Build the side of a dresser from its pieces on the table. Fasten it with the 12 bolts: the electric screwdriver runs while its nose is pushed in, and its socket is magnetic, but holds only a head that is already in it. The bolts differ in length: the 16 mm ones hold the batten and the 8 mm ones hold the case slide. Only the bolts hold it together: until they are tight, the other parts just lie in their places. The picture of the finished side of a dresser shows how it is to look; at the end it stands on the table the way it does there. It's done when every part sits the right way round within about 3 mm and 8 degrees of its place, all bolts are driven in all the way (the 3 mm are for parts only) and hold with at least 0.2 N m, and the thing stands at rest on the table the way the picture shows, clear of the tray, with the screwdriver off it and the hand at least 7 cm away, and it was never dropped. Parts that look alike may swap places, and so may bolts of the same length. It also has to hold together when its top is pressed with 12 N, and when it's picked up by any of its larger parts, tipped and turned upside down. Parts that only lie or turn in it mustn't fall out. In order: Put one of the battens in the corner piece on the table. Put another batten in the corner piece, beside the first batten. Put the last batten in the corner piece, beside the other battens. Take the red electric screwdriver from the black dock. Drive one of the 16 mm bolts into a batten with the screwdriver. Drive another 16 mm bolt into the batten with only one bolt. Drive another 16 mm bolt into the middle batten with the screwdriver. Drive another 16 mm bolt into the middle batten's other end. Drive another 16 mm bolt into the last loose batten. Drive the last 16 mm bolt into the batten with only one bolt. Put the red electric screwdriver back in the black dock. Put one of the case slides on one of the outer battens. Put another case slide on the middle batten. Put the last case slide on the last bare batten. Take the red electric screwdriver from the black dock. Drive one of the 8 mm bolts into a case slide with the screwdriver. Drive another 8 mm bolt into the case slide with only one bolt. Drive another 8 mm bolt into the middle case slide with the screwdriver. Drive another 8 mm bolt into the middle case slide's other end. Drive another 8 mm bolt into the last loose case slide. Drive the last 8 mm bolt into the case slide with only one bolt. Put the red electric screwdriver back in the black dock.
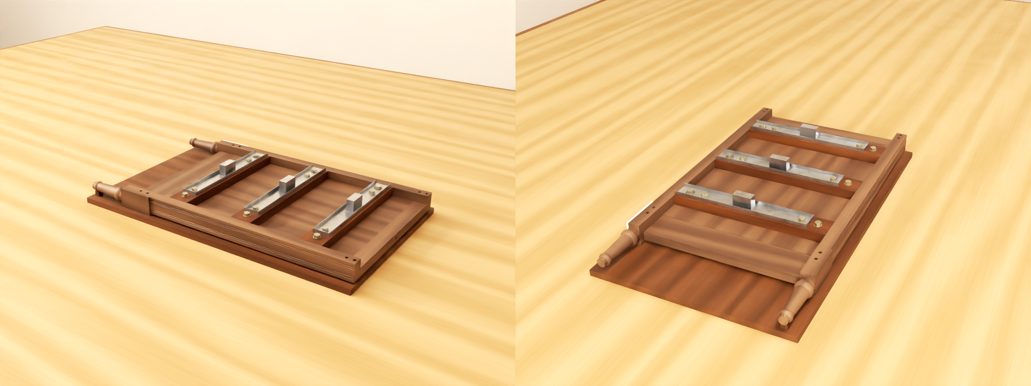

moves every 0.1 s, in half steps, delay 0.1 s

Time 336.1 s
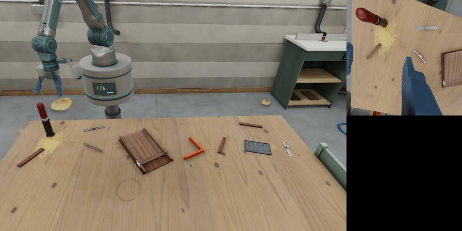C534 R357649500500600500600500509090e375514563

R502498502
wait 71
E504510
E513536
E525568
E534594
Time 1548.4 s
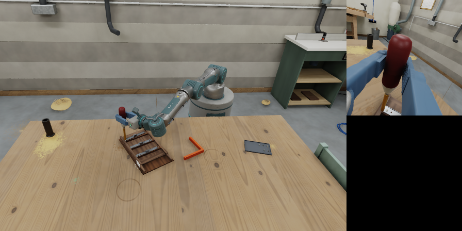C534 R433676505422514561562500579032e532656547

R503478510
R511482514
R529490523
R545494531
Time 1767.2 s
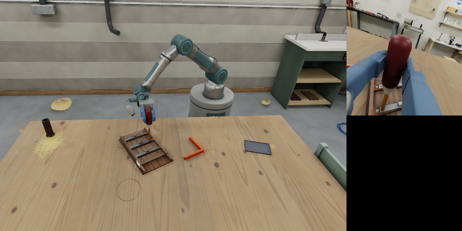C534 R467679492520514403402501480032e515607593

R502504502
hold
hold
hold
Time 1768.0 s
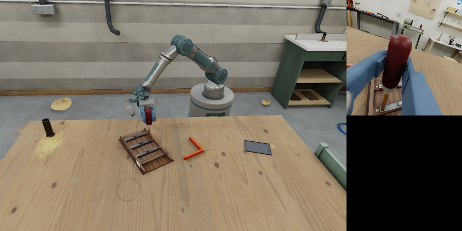C534 R467679493520513403402501480032e515607593

hold
hold
hold
hold
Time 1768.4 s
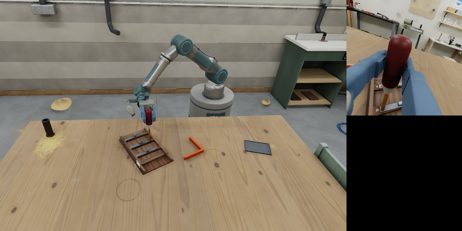C534 R467679493520513403402500480032e515607593

hold
hold
R502504502
hold
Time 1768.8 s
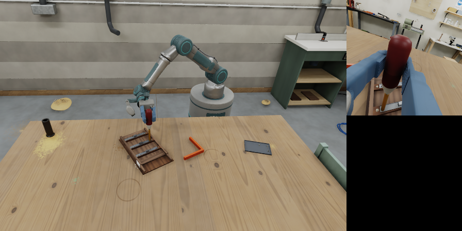C534 R467680493520513403402501480032e514607593

hold
hold
hold
hold
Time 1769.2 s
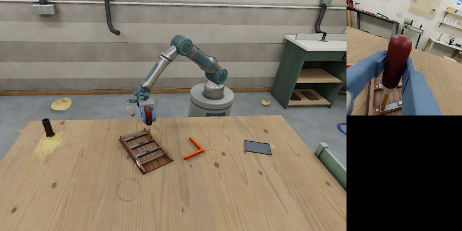C534 R467680493520513403402501480032e514607592

hold
hold
hold
hold
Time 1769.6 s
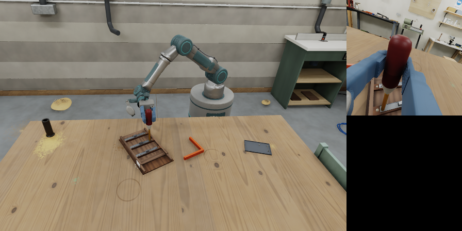C534 R467680493520513403402501480032e514607592

hold
hold
hold
hold
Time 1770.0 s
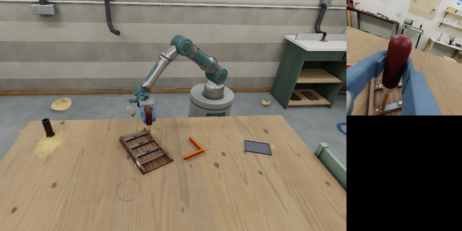C534 R467680493520513403402501480032e514607592

hold
hold
R502498500
R504496501
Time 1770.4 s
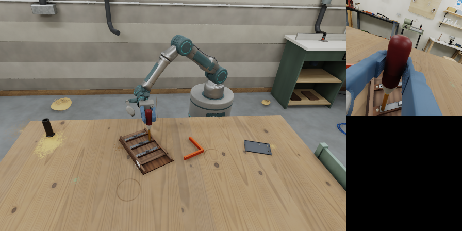C534 R467680493520513403402501480032e514607592

R504494501502502500500
R505496497504502501500
R503498493508500502500
R505498487510500500500
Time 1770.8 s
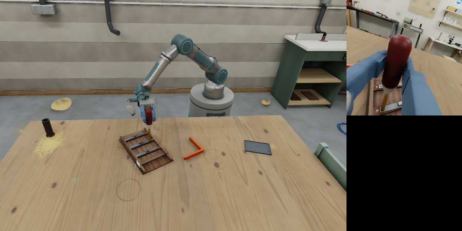C534 R468679492519516403402500481032e516606592

R507500483514500501500
R510502480516500503500
R508502479516500503500
R506502479518500502500
